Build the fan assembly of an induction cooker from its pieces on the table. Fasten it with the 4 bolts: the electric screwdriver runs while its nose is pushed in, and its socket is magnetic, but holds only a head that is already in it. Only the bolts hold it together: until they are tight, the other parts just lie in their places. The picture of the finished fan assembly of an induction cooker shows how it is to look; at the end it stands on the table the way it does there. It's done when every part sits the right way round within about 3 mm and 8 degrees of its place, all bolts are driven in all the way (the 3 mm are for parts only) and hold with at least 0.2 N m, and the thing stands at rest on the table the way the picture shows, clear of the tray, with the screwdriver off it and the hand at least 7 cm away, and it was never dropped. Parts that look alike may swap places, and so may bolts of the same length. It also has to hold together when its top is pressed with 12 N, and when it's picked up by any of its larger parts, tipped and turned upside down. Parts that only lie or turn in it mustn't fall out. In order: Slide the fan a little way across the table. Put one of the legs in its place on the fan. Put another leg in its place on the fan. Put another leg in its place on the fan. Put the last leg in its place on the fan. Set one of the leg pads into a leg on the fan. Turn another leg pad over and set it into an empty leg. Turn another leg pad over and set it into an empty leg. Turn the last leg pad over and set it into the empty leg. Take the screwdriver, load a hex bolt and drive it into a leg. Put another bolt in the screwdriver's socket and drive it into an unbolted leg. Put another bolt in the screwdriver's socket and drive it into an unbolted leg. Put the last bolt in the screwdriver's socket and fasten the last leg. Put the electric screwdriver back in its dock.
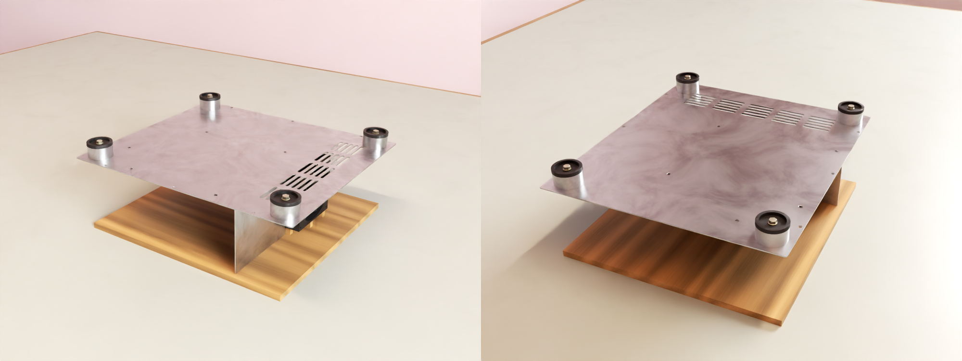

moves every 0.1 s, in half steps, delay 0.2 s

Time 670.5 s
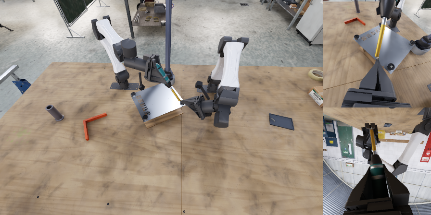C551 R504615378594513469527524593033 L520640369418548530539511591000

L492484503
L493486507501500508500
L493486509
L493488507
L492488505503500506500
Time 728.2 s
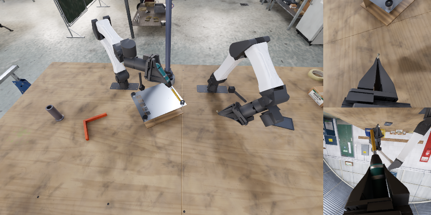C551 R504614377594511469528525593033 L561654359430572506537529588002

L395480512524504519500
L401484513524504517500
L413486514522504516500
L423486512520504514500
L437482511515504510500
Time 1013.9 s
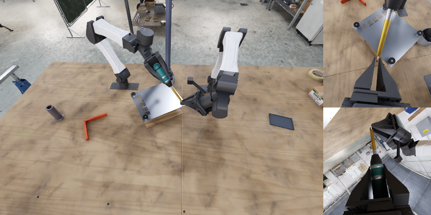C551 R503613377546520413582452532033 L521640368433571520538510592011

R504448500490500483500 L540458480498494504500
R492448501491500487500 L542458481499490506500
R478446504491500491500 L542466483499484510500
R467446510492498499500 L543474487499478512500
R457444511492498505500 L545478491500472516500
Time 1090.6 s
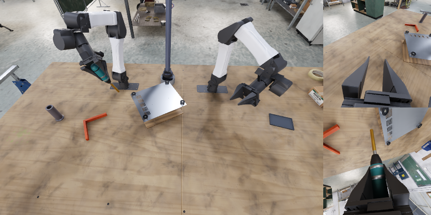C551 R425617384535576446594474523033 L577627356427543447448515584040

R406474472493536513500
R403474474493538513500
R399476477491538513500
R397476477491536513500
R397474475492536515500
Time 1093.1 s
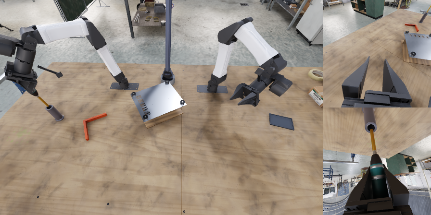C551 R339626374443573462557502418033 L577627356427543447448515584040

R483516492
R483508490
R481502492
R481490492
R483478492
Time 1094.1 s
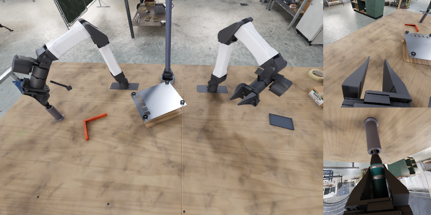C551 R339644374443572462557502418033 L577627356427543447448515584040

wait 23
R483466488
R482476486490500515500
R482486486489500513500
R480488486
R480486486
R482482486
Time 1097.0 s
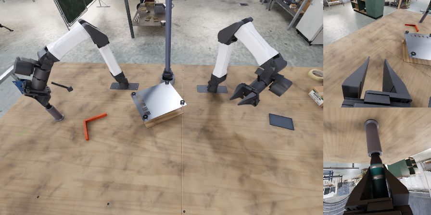C551 R339647374443572461558502418033 L577627356427543447448515584040

R485484488493500511500
R489488491495500507500
R492496497496500504500
R498504496500500502500
R498506498500500500500
R496506500
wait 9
R498506498500500500529
R498506500
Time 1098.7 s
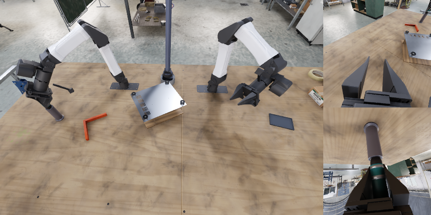C551 R339649374443572461558502418033 L577627356427543447448515584040

R498504502
R509498505
R520492514
R533484527502500498500
R544474533
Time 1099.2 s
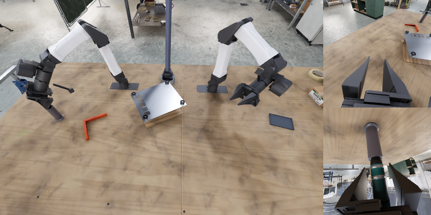C551 R341649375443573461558502418062 L577627356427543447448515584040

R544468537
R545470539
R544478533500500500500
R539484530
R531490525
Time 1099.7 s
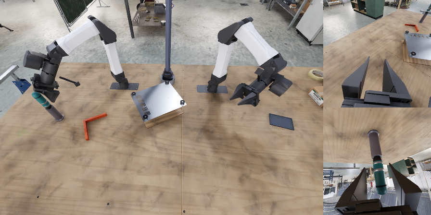C551 R350642382443573461558502418062 L577627356427543447448515584040

R524492517
R518496514
R513498511
R509500509
hold
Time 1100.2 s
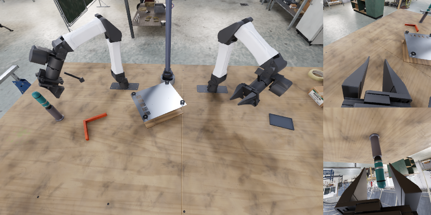C551 R355640385443573461558502418062 L577627356427543447448515584040

hold
hold
hold
hold
hold
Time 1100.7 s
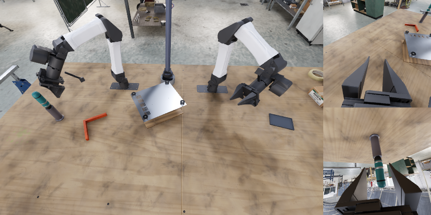C551 R355640386443573461558502418062 L577627356427543447448515584040

hold
hold
hold
hold
hold
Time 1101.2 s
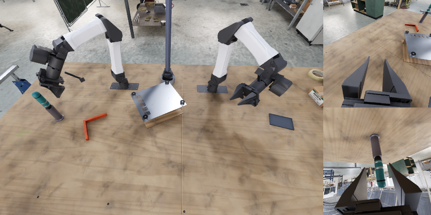C551 R355640386443573461558502418062 L577627356427543447448514584040

done
